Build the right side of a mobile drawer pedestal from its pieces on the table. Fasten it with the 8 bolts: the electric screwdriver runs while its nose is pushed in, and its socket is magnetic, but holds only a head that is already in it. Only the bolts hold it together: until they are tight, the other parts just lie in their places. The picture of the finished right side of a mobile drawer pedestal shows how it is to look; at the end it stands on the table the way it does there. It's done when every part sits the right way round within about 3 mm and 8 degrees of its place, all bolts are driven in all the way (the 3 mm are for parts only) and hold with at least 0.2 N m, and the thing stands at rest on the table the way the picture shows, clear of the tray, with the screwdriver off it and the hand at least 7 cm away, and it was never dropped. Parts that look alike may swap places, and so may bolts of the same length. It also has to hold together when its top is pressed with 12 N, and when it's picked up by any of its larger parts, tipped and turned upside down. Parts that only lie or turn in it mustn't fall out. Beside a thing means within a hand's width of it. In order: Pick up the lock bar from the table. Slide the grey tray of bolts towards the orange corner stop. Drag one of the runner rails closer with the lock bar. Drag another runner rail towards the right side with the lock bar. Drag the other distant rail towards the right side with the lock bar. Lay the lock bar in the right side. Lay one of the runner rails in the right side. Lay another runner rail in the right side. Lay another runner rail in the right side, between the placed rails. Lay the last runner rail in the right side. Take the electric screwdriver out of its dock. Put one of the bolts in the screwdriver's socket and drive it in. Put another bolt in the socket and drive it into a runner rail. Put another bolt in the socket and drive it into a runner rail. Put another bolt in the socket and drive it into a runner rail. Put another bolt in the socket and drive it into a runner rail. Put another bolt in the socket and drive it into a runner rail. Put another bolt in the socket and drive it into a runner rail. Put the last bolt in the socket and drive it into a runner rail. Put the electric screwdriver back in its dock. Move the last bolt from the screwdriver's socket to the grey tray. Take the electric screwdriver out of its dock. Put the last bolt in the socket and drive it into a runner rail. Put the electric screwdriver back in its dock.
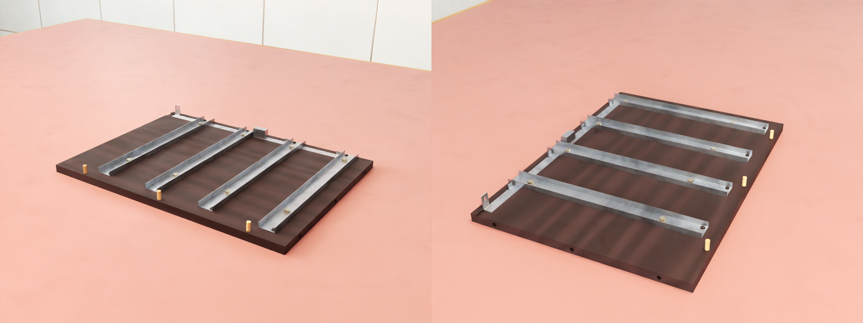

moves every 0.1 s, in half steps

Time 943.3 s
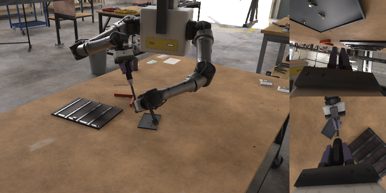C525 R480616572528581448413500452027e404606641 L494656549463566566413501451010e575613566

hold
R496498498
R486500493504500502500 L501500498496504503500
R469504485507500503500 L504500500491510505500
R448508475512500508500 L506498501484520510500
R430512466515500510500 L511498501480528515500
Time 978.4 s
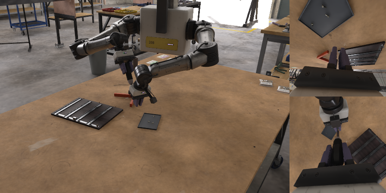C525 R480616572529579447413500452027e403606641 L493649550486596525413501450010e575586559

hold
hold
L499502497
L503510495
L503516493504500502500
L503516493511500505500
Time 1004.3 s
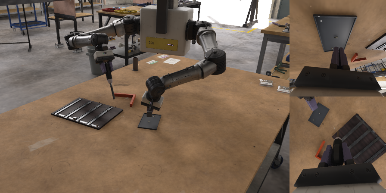C525 R454620583528581449413499451027e389600667 L509659545489591539405479522002e585596560

R585484461497500496500 L470494508546442487500
R584484463496500498500 L466498501544442488500
R583486462496500498500 L461502494541444489500e467524508
R572488466496500498500 L462508491538450490500
R552490476 L468510489533458492500
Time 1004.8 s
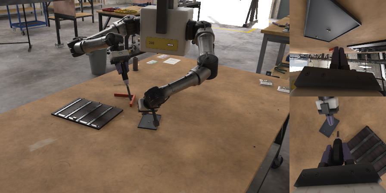C525 R476616573530579447413500451027e400604645 L500659546472574562406492467002e577603562

R528492489498500499500 L470502497525468494500
R511496496 L472484511515480496500
L476470517508488497500
L484468519
R500498500 L491476514
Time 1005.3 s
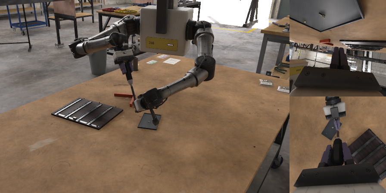C525 R479616572530579446413500451027e402604642 L494655549463566565413501450002e575604563

L496488509
hold
hold
hold
hold
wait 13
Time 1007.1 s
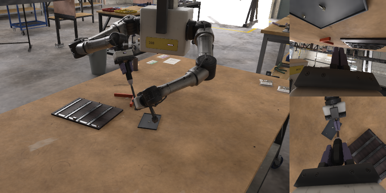C525 R480616572530579446413500451027e402604642 L493654550463566566413501451002e576604563

L498496504
L496492509
L496492509
L497492505
L498492504
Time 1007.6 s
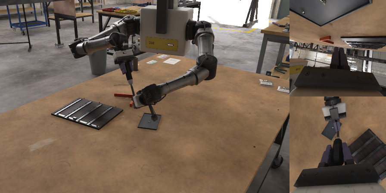C525 R480615572530579446413500451027e402604642 L493652551463566565413501450002e577603562

L498494504498500499500
L496494503495500497500
L497496501489500495500e503480495
L498496499487500494500
L501496498487500494500
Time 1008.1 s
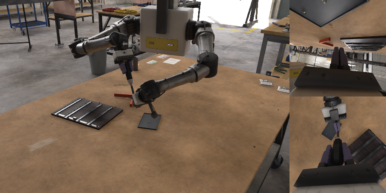C525 R479615572530578446413500451027e402604642 L492651551466573560413500450002e577600561

L502498496486500491500
L501498498486500491500
L499496497487500494500
L501496498487500494500
L504496497488500492500
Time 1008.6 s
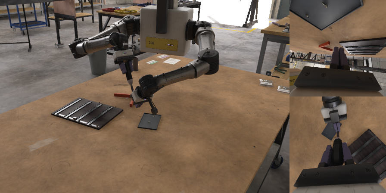C525 R480615572530578446413500451027e402604642 L493651551472582550413500450002e578595560

L504496497486500491500
L501498498486500493500
L501496498487500494500
L501496498493500497500
hold
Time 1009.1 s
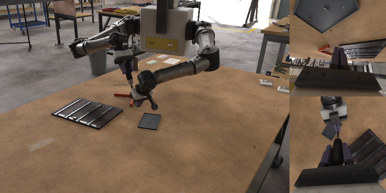C525 R480615572530578446413500451027e402604642 L493650550476588542413500450002e578591560

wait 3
L500500500
L501502498
L501504498
hold
L501502498
hold
hold
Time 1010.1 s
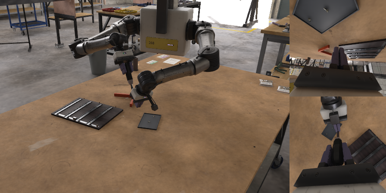C525 R480616572530578446413500451027e402604642 L493651550476588542413500450002e578592560

hold
L501500498
L500498500
L499496502
hold
hold
L500498500
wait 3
L500500500500500500515
L500500500500500500508
hold
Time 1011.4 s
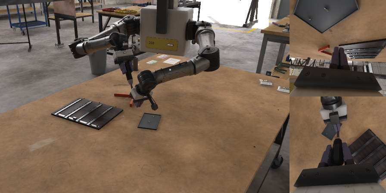C525 R480615572530578446413500451027e402604642 L493650550476588542413500450002e578591560

hold
hold
hold
hold
hold
L501504498
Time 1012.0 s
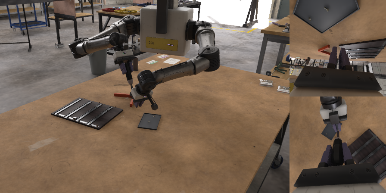C525 R480616572530579446413500451027e402604642 L493650551476588542413500450010e578591560

L503512493
L504516491504500502500
L503516493513500506500
L502514496520500510500
L501514498524500514500e497530505
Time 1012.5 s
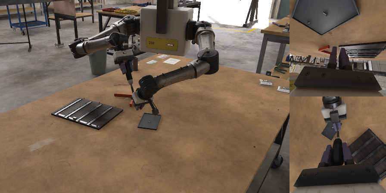C525 R480616572530579446413500451027e402604642 L494654549473583548413501450010e577596561

L501512498526500515500
L501514498526500515500
L501510498523500513500
L500508500515500510500
L500504500510500507500
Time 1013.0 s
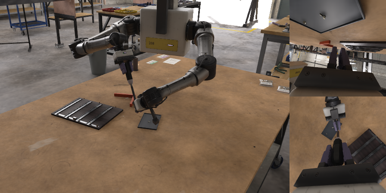C525 R480615572530579446413500451027e402604642 L494657549464568564413500451010e576604563

hold
hold
hold
hold
hold
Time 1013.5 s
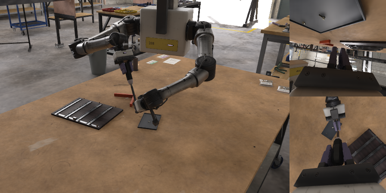C525 R480616572530579446413500451027e402604642 L494657549463566565413500450010e576605563

hold
hold
hold
hold
hold
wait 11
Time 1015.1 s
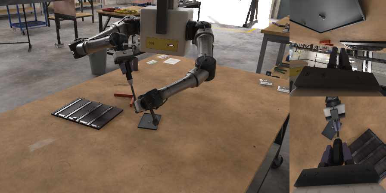C525 R480616572530579446413500451027e402604642 L494657549463566565413500450010e576605563

hold
hold
hold
hold
hold
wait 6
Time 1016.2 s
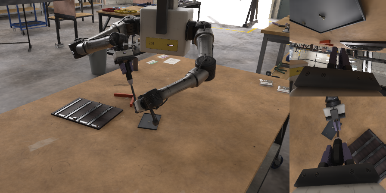C525 R480616572530579446413500451027e402604642 L494657549463566565413500450010e576605563

R492500498502500501500 L500500500499502502500
R477500493504500502500 L502498501496508505500
R456504485507500503500 L504498500489514508500
R434506479512500508500 L506496501484522515500
R416508475515500510500 L511496501479532521500
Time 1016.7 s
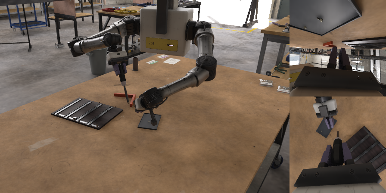C525 R469617569527584452413500451027e400602644 L495657549466569564408489462010e576604563

R408510475517502511500 L514494502473540525500
R406510474517502511500 L516496503468548529500
R407510477517500511500 L516496503464554534500e518486495
R407508477517500511500 L518498504466558534500
R402504477517500511500 L519498502466562534500
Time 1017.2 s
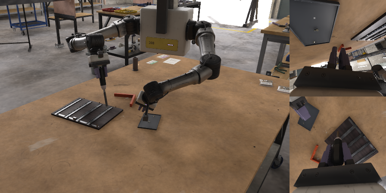C525 R445620562518592466413500451027e397597647 L499656549473578556410459514010e581602562

R402504477517500511500 L519504502466562533500
R404504478517500511500 L517502502466564533500
R405502476517500511500 L518504500467564531500e517492497
R403502475516502512500 L518504500468566529500
R403500475516502512500e510470474 L516504499471566528500
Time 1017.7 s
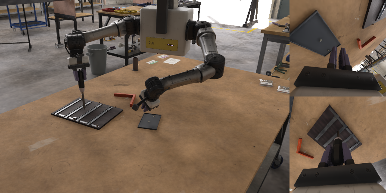C525 R419621557510598482413499451027e398592644 L503657549480587545449451571010e585601561

R405500476517500511500 L516502499472566526500
R414504481515500510500 L516502499473568525500
R436516485512500508500 L514502498473570525500
R461526492508500506500 L513502500475570524500e512492499
R484530497 L513504500474570521500
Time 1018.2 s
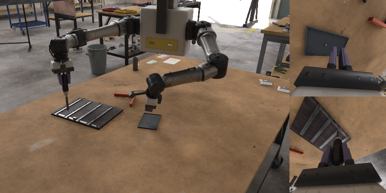C525 R403624553504600493413500451027e401588637 L506657549485592536505465593010e589601561

R498524499 L512504497475572519500
R500512500 L511506496477572520500
L510504498478572518500
L510504498477572516500e510492498
L509504495478574514500
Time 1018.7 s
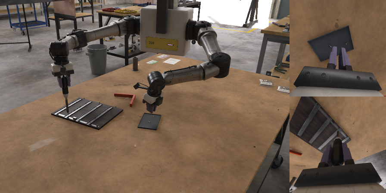C525 R402628553503600493413499451027e402590638 L509658549489597523571491570010e592600561

L509504495478574514500
L508502497479574512500
L507502499480574510500
L505502498480574510500e508488497
L504502495480576508500
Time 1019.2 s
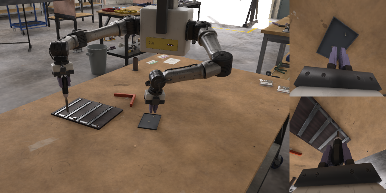C525 R402628553503600493413499451027e402590637 L511659549491599511599508510010e594598561

L504502495481576507500
L504504497481576507500
L503506499480574504500
L503508499480574504500e504490497
L500506500481572502500
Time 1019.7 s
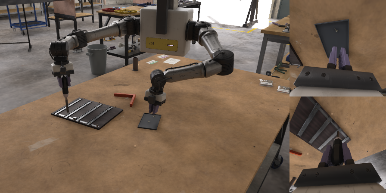C525 R402628553503600493413499451027e402590637 L512660549491600500582507444010e596596561

L501508498484566501500
L500508500486556502500
L500514500488544501500
L502520501491530500500
L500528500
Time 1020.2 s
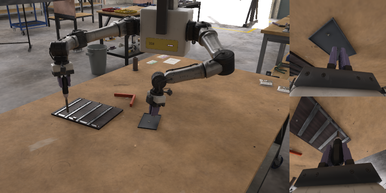C525 R402628553503600493413499451027e402590637 L513664549489599493553500415010e597596561

L500526500
L498512499500500500500
hold
hold
L500500500
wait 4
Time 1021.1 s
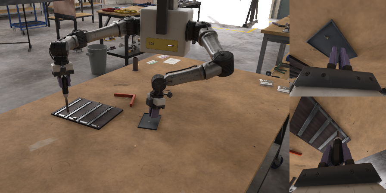C525 R402628553503600493413499451027e402590637 L513666549489599493553500415010e596598561

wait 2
R500502500
R501510503
R500516504
R500516504
R499510502
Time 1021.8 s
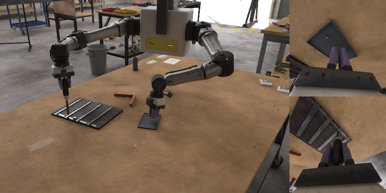C525 R402630554503600493413499451027e401592638 L513666549489599493553500415010e596598561

R498506499
R498506499
R501506498
R503504499
hold
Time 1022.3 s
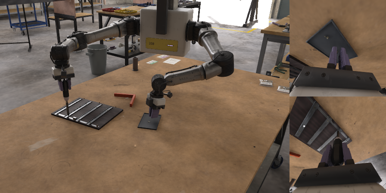C525 R402632554503600493413499451027e401593638 L513666549489599493553500415010e596598561

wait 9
R500500500
R500502500
R500504500
R500504500
R500506500
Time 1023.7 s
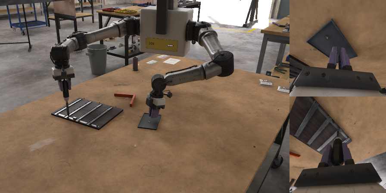C525 R402633554503600493413499451027e401593638 L513666549489599493553500415010e596598561

R501508498
R500510500
R500510500
R500510500
hold
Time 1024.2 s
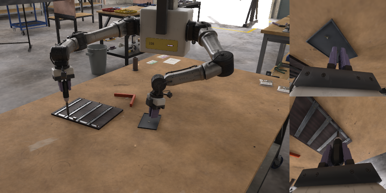C525 R402633554503600494413500451027e402593638 L513666549489599493553500415010e596598561

hold
hold
hold
hold
hold
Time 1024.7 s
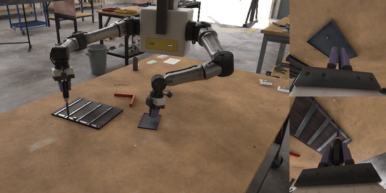C525 R402633554503600494413500451027e402593638 L513666549489599493553500415010e596598561

hold
hold
hold
hold
hold
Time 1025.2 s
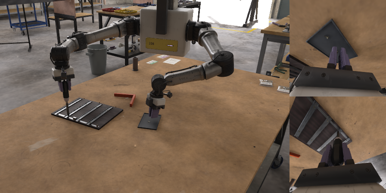C525 R402633554503600494413500451027e402593638 L513666549489599493553500415010e596598561

hold
hold
hold
hold
hold
